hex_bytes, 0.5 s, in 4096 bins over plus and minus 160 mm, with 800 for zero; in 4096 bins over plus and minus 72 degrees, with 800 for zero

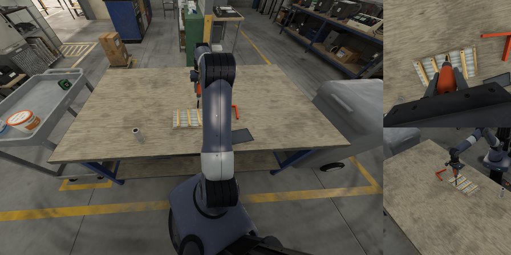R 47 495 671, -1 100 -3, 99 1 11, 34. Base. Camera 688, 0 80 60, 100 0 0

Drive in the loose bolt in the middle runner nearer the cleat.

80180981B800800800C75800800800
